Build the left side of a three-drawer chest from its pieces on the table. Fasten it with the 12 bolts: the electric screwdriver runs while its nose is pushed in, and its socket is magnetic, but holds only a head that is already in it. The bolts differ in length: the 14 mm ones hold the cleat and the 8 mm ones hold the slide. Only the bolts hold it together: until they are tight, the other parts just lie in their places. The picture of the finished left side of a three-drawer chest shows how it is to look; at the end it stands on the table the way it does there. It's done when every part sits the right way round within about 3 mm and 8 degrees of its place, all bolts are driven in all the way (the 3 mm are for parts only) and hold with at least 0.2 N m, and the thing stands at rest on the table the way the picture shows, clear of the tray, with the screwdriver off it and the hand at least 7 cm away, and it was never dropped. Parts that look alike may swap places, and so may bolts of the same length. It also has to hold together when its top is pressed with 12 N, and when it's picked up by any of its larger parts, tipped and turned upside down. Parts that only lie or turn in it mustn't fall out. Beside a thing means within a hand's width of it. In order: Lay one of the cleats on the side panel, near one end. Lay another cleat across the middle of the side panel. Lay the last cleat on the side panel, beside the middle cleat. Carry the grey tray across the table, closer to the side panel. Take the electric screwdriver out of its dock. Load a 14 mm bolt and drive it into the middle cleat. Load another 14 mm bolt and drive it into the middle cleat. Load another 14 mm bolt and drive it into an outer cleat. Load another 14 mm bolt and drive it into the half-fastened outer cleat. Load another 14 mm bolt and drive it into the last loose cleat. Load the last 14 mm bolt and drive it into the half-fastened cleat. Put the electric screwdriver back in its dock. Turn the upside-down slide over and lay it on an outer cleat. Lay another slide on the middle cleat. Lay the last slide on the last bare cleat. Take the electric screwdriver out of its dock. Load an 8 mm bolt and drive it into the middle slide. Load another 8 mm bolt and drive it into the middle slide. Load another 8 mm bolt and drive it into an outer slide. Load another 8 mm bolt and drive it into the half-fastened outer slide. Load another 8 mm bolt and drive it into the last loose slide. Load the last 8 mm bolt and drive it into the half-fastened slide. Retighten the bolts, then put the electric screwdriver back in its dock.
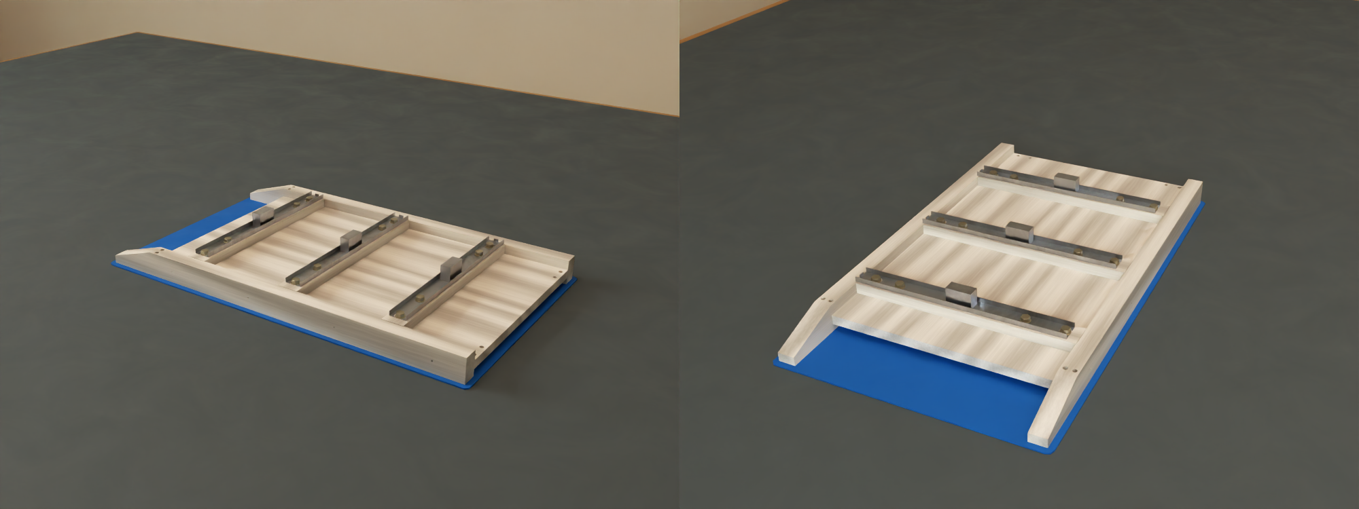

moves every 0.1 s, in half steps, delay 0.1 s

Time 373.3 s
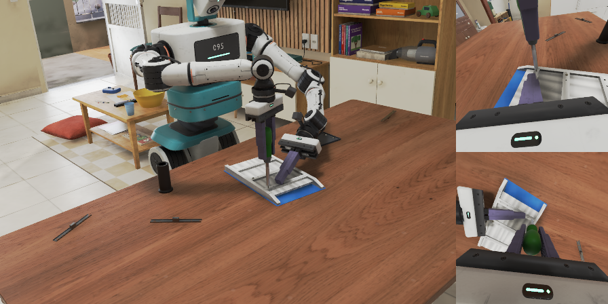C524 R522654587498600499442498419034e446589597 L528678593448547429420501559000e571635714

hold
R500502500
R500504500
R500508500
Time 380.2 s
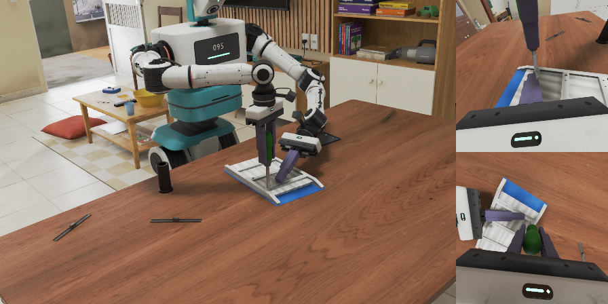C524 R522657587498600499442498419034e446591597 L528677593448548429420501560000e572634713

hold
hold
hold
hold
hold
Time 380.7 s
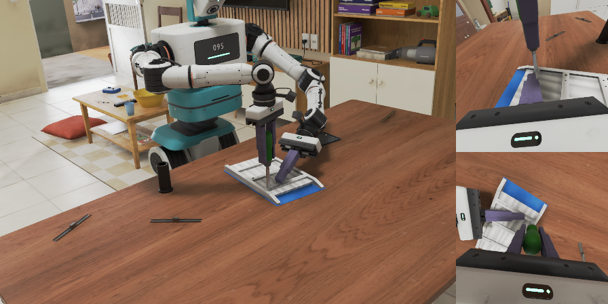C524 R522657587498600499442498419034e446591597 L528677593448548429420501560000e572634713

hold
hold
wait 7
R500502500 L500506500
R500496500 L500512500
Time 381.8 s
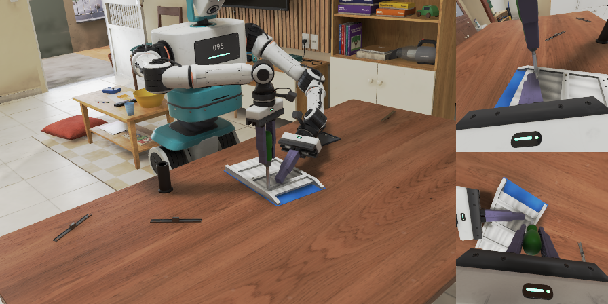C524 R522657587498600499442498419034e446591597 L528678593448548429420501560000e572634713

R500494500 L500512500
L500512500
hold
hold
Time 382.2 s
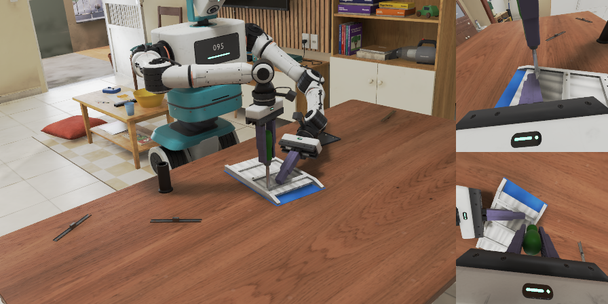C524 R522657587498600499442498419034e446591597 L529678592448547429420502559000e571635713

hold
hold
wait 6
R500494500
R500490500
